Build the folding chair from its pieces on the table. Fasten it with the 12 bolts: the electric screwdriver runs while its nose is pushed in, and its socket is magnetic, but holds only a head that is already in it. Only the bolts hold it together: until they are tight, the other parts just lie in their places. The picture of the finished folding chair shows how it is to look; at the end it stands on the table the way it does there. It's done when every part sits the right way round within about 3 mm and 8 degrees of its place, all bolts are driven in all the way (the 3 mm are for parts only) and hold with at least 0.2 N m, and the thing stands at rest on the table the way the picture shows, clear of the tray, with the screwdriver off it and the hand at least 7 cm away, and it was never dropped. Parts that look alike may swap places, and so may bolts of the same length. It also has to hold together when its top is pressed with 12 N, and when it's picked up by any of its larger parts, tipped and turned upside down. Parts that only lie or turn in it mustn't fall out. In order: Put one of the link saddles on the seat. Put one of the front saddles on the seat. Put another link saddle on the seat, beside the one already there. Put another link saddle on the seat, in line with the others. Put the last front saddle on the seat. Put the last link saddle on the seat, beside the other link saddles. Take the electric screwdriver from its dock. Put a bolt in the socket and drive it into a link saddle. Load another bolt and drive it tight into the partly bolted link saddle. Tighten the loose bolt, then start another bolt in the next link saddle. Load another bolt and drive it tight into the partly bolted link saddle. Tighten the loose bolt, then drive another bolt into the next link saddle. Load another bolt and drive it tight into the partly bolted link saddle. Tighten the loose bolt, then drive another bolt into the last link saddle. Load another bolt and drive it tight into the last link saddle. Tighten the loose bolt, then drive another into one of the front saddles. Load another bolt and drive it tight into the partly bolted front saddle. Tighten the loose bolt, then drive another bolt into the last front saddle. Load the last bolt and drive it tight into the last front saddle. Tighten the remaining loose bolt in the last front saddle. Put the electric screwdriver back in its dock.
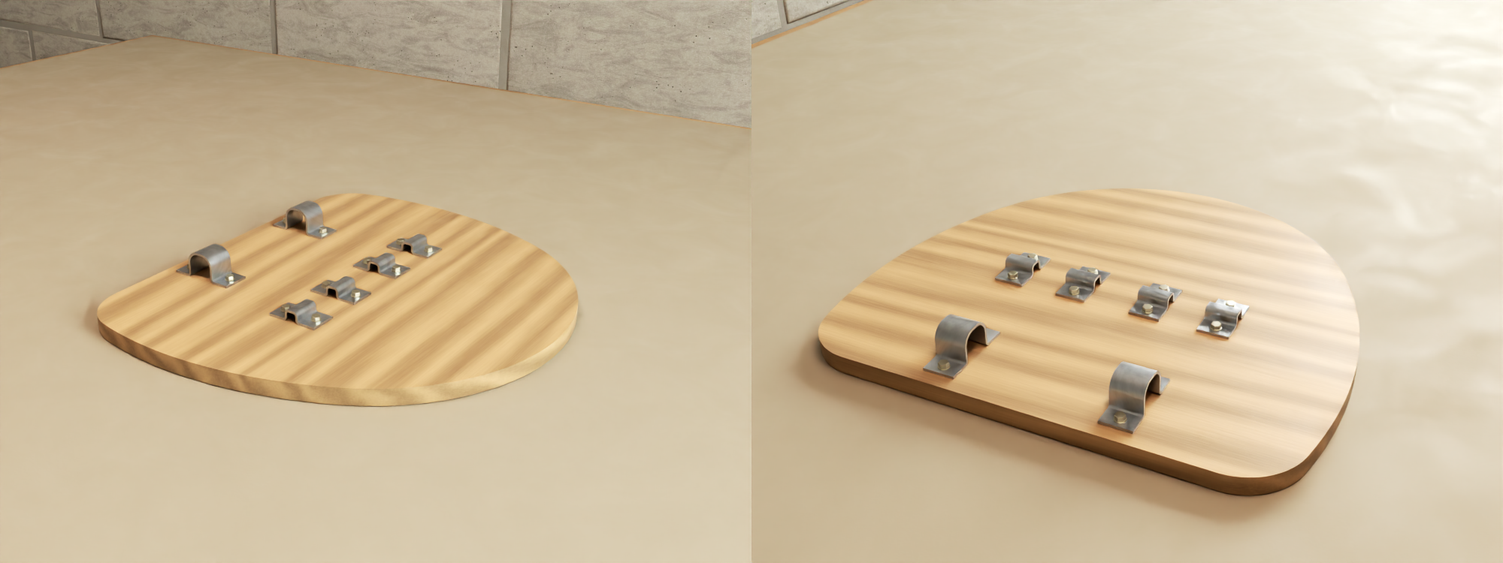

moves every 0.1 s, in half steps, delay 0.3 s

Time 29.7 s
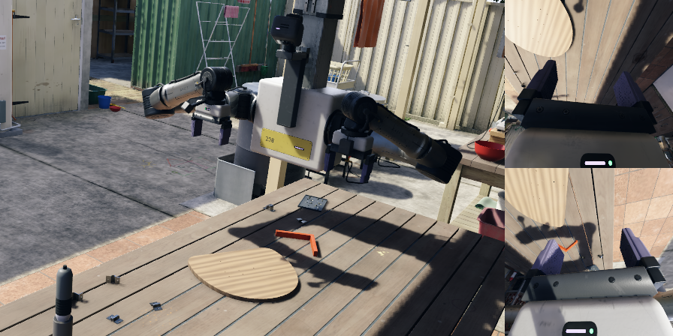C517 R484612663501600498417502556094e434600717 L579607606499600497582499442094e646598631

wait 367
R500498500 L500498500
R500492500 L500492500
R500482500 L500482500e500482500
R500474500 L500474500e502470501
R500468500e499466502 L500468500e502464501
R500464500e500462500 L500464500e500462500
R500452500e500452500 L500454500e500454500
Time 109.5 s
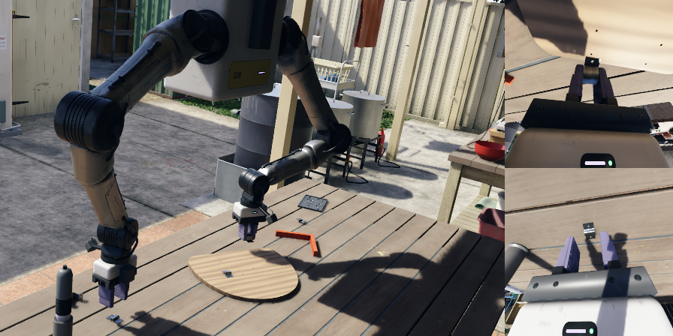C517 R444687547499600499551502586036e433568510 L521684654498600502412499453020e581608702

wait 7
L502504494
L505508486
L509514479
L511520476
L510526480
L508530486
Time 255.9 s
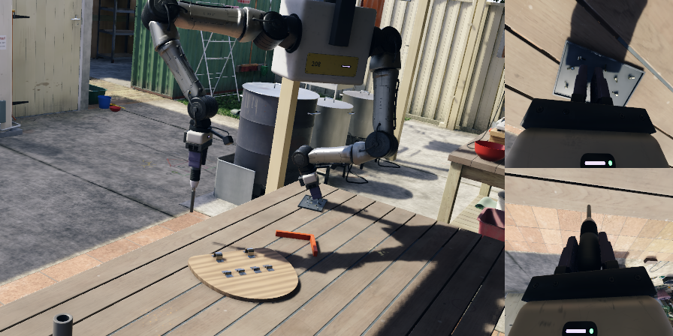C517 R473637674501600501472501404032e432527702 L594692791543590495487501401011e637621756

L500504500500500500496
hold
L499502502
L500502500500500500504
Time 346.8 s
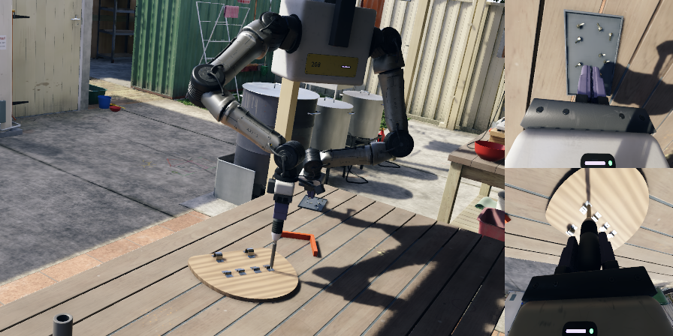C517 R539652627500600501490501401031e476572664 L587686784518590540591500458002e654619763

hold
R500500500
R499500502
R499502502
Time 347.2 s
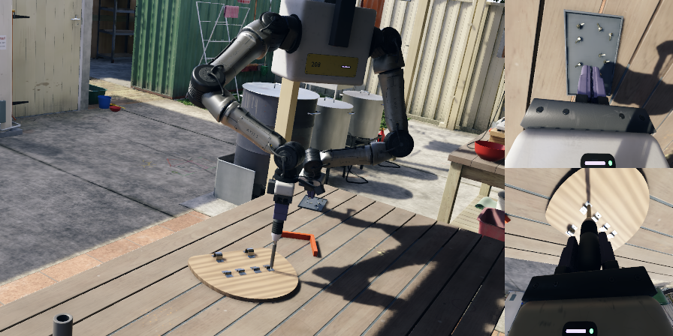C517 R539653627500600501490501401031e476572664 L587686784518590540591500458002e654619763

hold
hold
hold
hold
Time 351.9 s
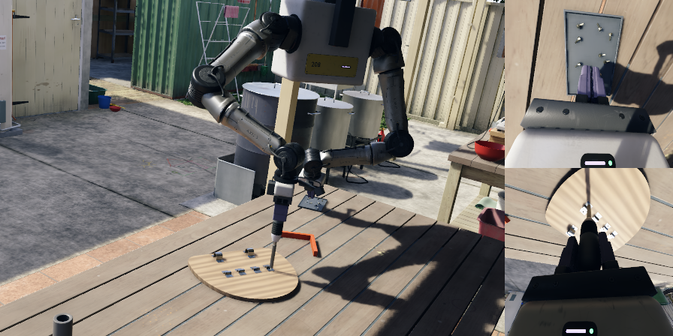C517 R539654628500600501490501401031e476572664 L587686784518590540591500458002e654619763

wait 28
R500502497
R500506497
R500510500
R500508500
R500508500
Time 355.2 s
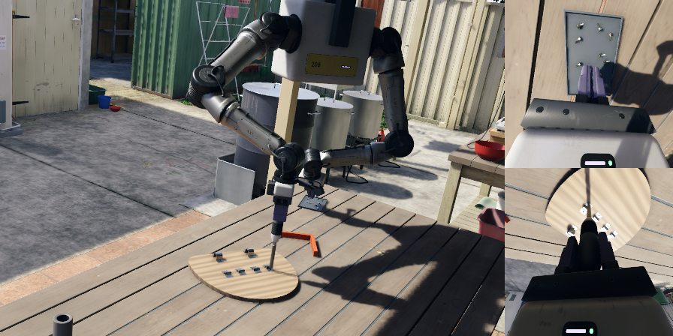C517 R539654627500600501490501401031e477573664 L587686784518590540591500458002e654619763

hold
R500506503
hold
hold
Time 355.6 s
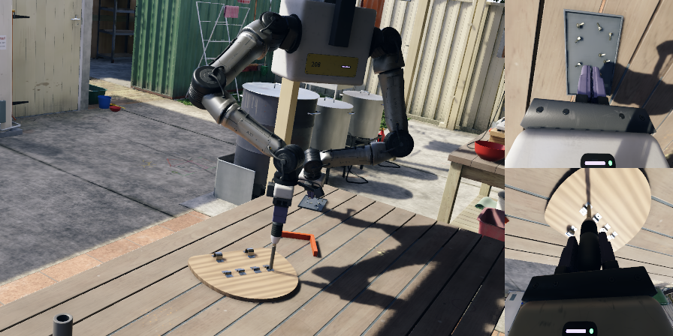C517 R539655627500600501490501401031e477573664 L587686784518590540591500458002e654619763

hold
hold
hold
R500506500
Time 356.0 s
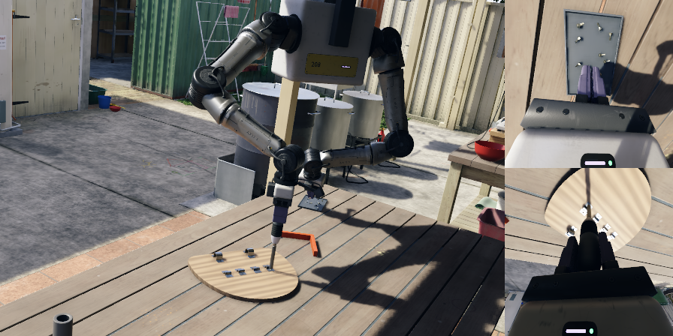C517 R539655627500600501490501401031e477573664 L587686784518590540591500458002e654619763

hold
hold
hold
R499502502
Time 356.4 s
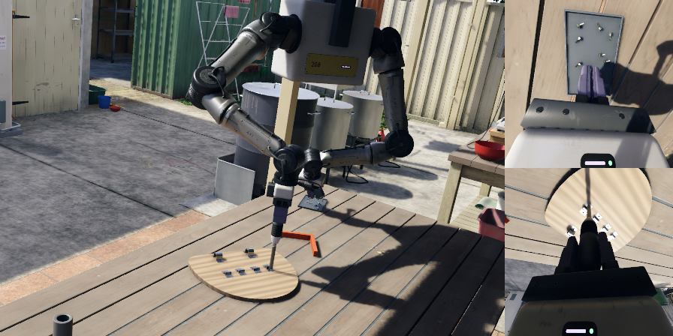C517 R539655627500600502490502401031e477573664 L587686784518590540591500458002e654619763

R499474502
R498444503
R498440499
R500460497
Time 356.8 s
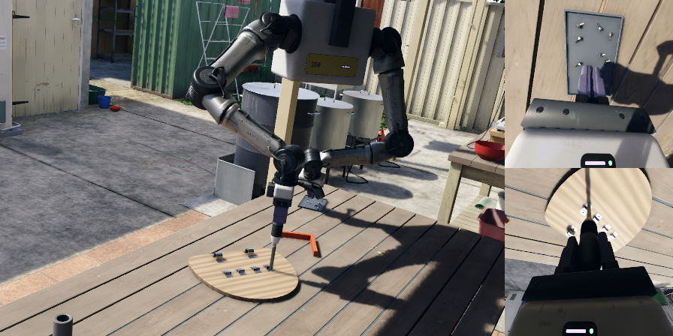C517 R539655627500600501490501401031e476572664 L587686784518590540591500458002e654619763

R503482500
hold
R500498500
hold
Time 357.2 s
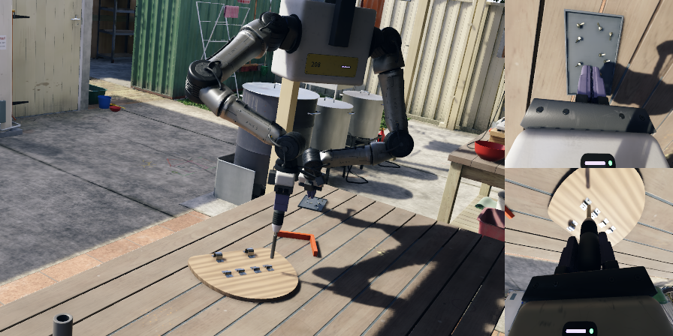C517 R539645627500600501490501401031e473568664 L587686784518590540591500458002e654619763

hold
hold
hold
hold
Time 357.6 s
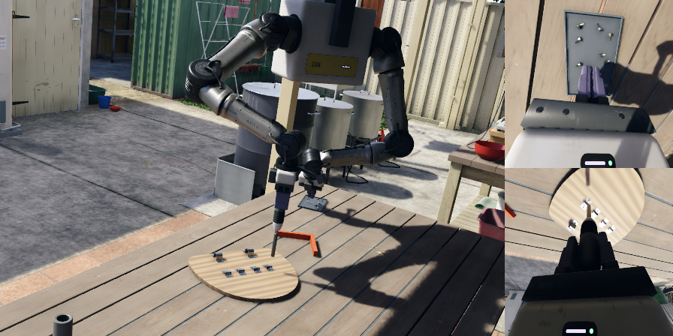C517 R539645627500600501490501401031e473568664 L587686784518590540591500458002e654619763

hold
hold
hold
hold
hold
R500498500
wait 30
L502498491500502503500
L504494478501506508500
L509490459501514518500
L515488441503522530500
L520486422502528537500
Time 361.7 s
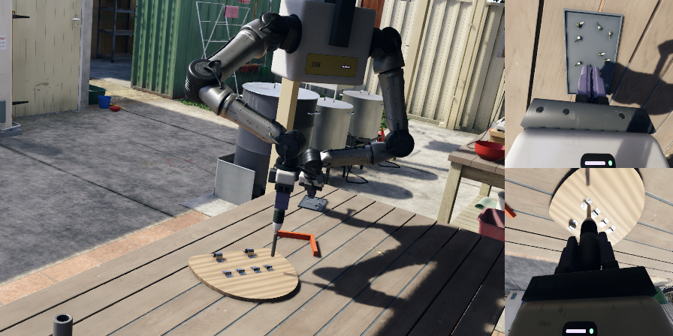C517 R539645628500600501490501401031e473568664 L587686782516590540590503457002e655619761

L523484407502532544500e551456443
R508496506 L524486400499536547500
R519492517500498500500 L526490397496536548500
R536486538500496500500 L527490399494536548500
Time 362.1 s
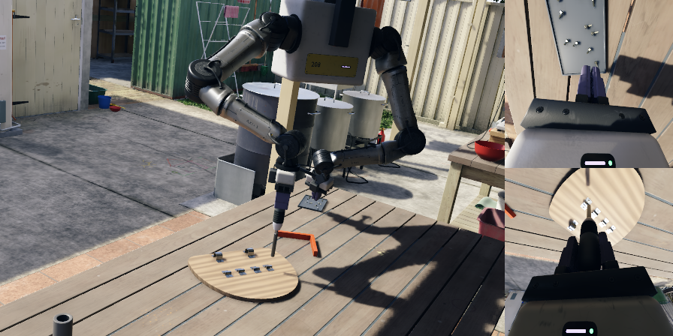C517 R539645628500600501490501401031e473568664 L591683766500592540576526440002e664612752

R551480555500494500500 L528488398491538548500
R566476565500494500500e527506488 L527488395488538549500
R572474573500494500500 L527486395486536547500
R574474574502492501500 L526486394482534547500
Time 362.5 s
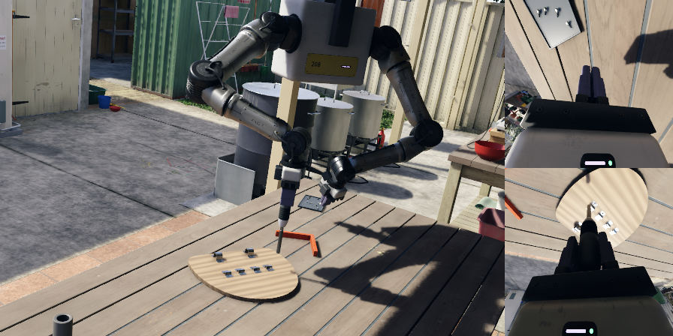C517 R546642635500600501493501400031e475569663 L597682744478589539544545422002e673602742

R574472577503492500500 L523486394479534547500
R574474577501492498500 L525486395478534546500
R574476577500492500500 L525484398475532546500
R577476577500492500500 L522482399470530545500
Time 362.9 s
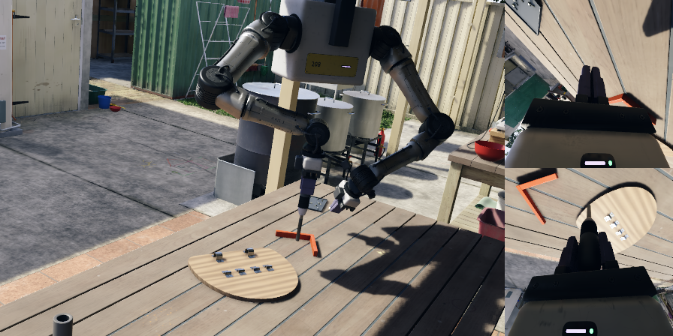C517 R562637651500600501498501400031e484573660 L602679721457583537506543410002e678596738

R577474577500494500500e577518488 L522482399469530544500e481504485
R576472576500494500500 L519484406470526540500
R577472574501492498500 L518484418472522534500
R574474577503492500500 L512488441478516526500
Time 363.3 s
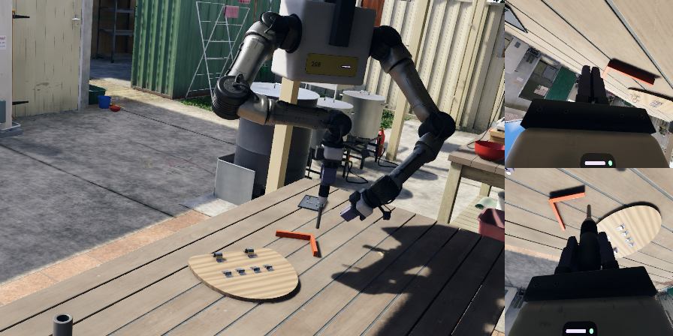C517 R578632667500600501503501400031e499578658 L607676698439572534474522406002e675596735

R573474579502492501500 L510492460484512518500
R572474573500494500500 L504496478491506511500
R570474566501494498500
R555478553501494498500 L500500500500500500500
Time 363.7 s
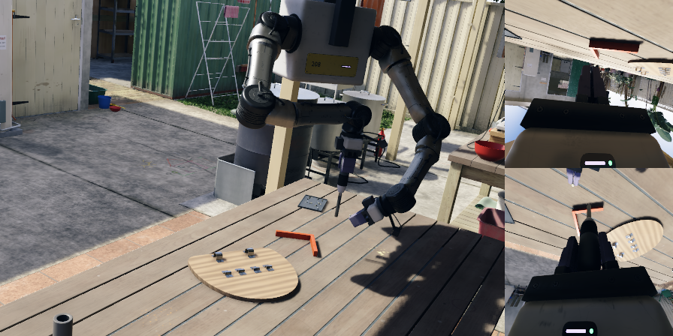C517 R594626683500600502509502400031e519582658 L609674684429564531460500408002e670597732

R536484538
R518492519500498500500
hold
R502498501
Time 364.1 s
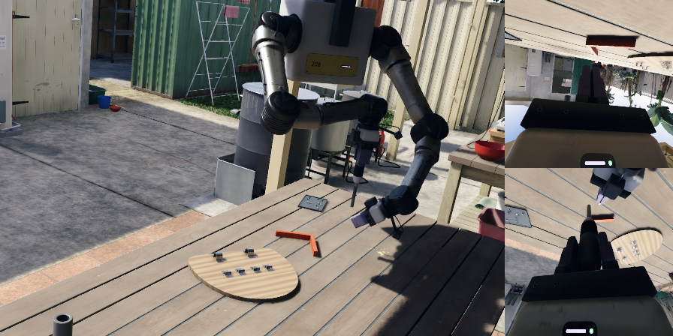C517 R606622695500600502512502401031e534584660 L610673683428563531459498409002e669597732

R500498500
hold
hold
hold
hold
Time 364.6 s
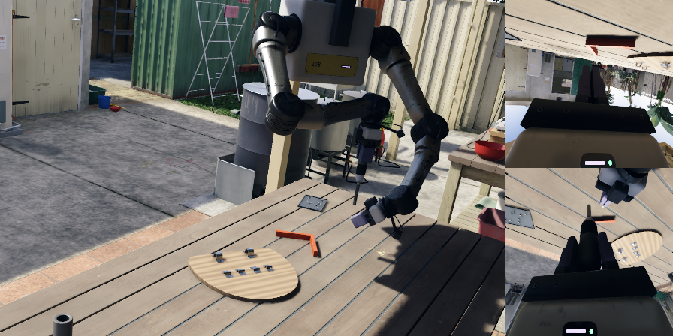C517 R607622695500600502513502401031e536584661 L610673683428563531459498409002e669597732

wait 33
R499498494
R497500485500498500500
R492502474500494500500
R491502466500492500500
R491506463500492500500
R492510464500492500500
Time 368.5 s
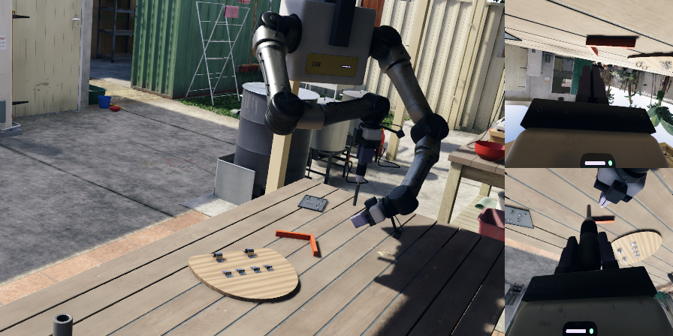C517 R606622693501600502514502401031e534583660 L610673683428563531459498409002e669597732

R492512474
R495512484500496500500
R500510493
R501506498
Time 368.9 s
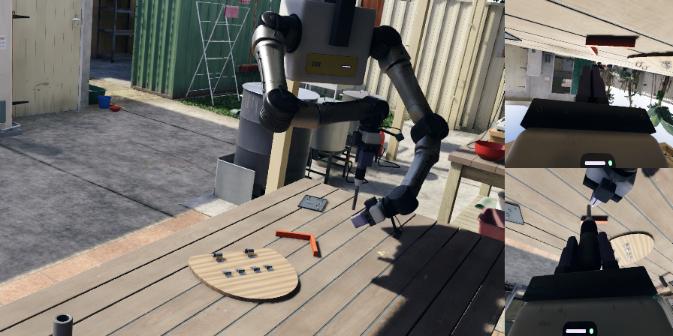C517 R605624686500600502519502402031e529581658 L610673683428563530459498409002e669597732

R500502500
hold
hold
hold
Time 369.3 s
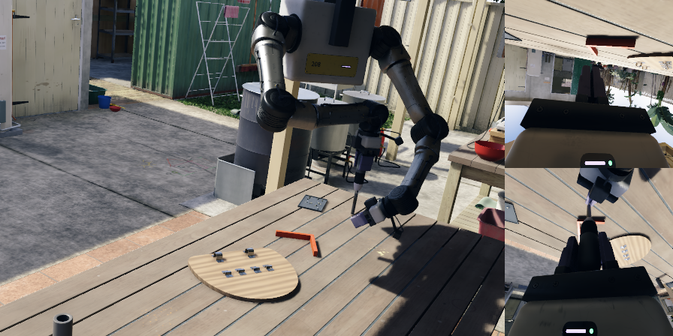C517 R604626684500600502521502402031e529582658 L610673683429563531459498409002e669597732

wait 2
R500500500
R500502500
R500502500
R500502500
hold
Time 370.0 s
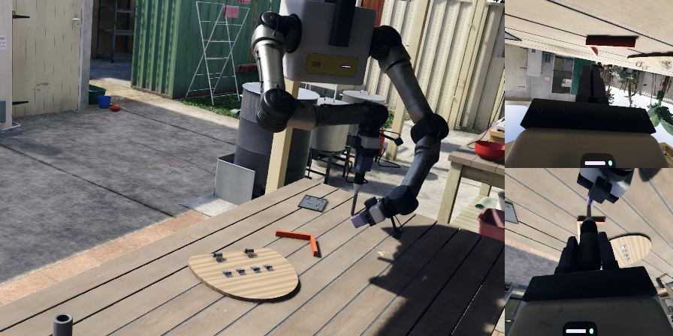C517 R604626684500600502521502402031e529582658 L610673683428563531459498409002e669597732

R500500497
R501500498
hold
hold
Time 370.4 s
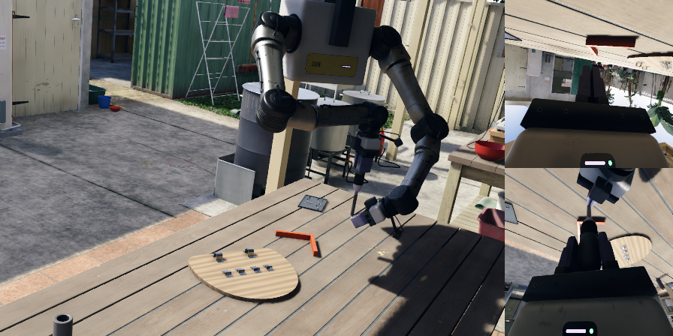C517 R604627684500600502521502402031e529582658 L610673683428563531459498409002e669597732

R499498502497494500500
R500500500497472500500
R501500498500462500500
R500500497500496500500
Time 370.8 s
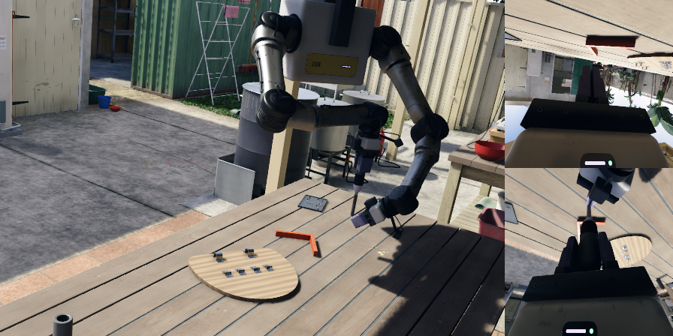C517 R604627684500600502522502403031e529582658 L610674683429563530459498409002e669597732

R498500499498538499500e496508505
R500500500498558499500 L500498500
R500500500499550502500
R500500500500508500500
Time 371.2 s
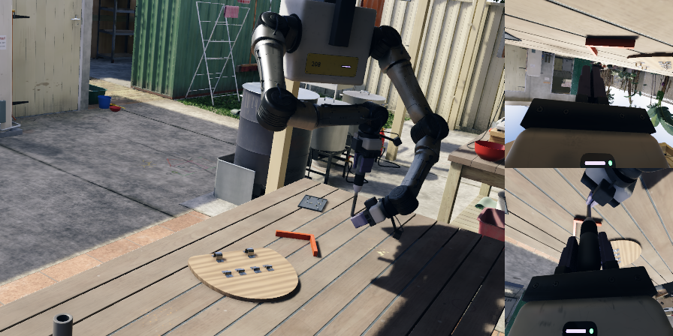C517 R604627684500600502524502403031e529582658 L610674683429563530459498409002e669597732

R500500500500468500500
R500500500500468500500
hold
R500500500 L500500500500500500504
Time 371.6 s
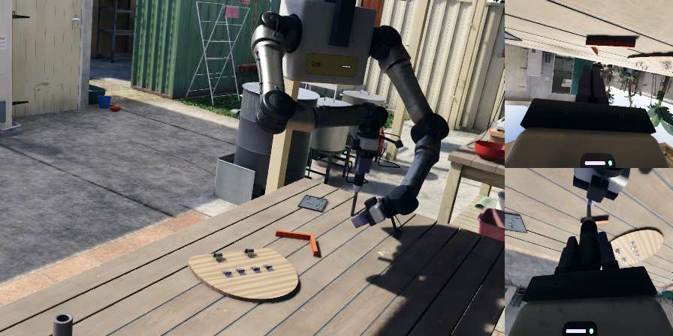C517 R604628685501600502515502401031e529582659 L610673683429563530459498409002e670597732

L500500500500500500490
hold
hold
hold
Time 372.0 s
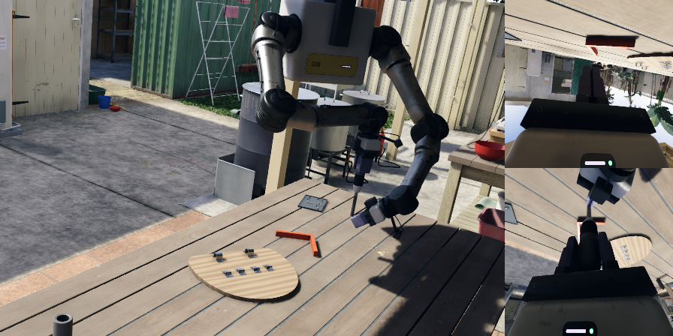C517 R604628684500600502521502402031e529582658 L610673683429563530459498409002e669597732

L500500500500500500504
hold
hold
hold
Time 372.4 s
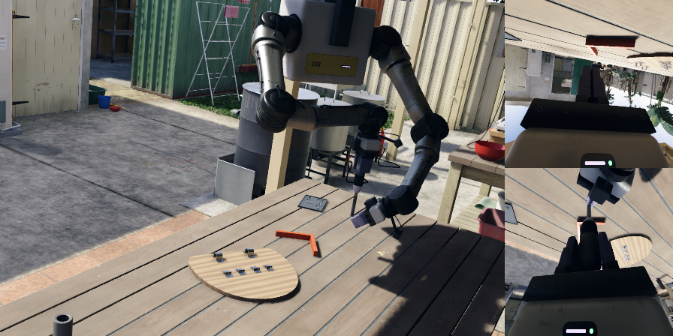C517 R604628684500600502521502402031e529582658 L610674683429563530459498409002e669597732

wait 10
L500500500500500500514
L500500500500500500510
hold
hold
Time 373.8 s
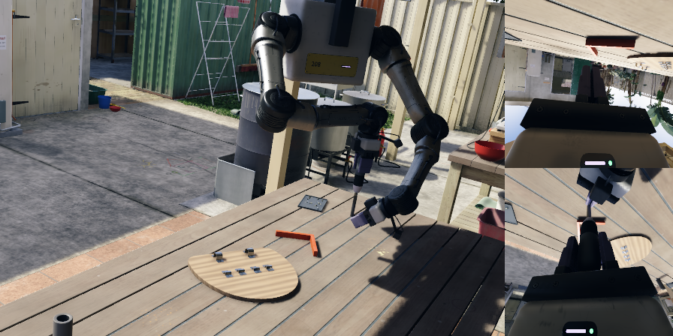C517 R604628684500600502521502402031e529582658 L610674683429563530459498409002e669597732

hold
hold
R500496500 L501500498
R500488500 L508500496
R495482496 L516502492500500500505
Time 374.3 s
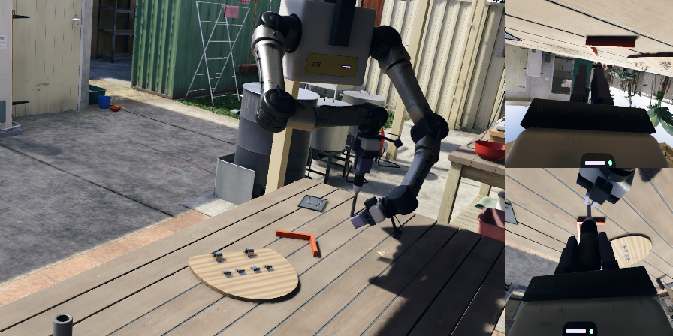C517 R604628684500600502521502402031e529582658 L610674683429563530459498409012e669597732

R484480485 L529504489497502500500
R468484473 L532506492493504502510
R449498458 L527510508484510501500e520494510
R432514448 L514512531473518502500
